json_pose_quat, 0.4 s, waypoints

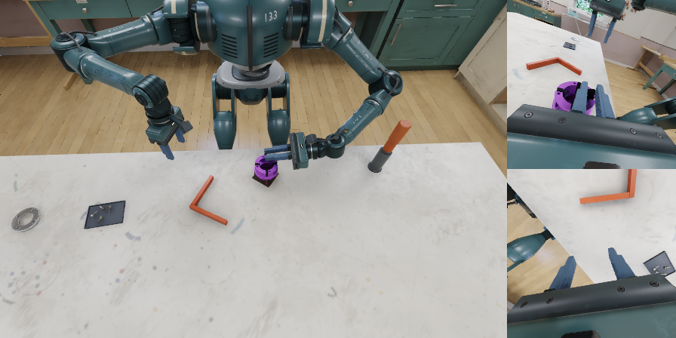R 401 -238 142, 0 0 -100, 94 -34 0, 60. L 402 49 96, -1 -99 -17, -100 0 8, 15. Base. Camera 881 -4 724, -56 0 -83, 3 100 -1
{"right": {"position": [0.401, -0.238, 0.142], "rotation": [0.000, 0.817, 0.577, 0.000], "gripper": 0.060}, "left": {"position": [0.402, 0.049, 0.096], "rotation": [0.475, 0.559, -0.522, 0.436], "gripper": 0.015}, "base": [0.000, 0.000, 0.000]}

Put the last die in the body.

{"right": {"position": [0.402, -0.238, 0.143]}, "left": {"position": [0.402, 0.051, 0.088], "rotation": [0.488, 0.549, -0.511, 0.447], "gripper": 0.000}}
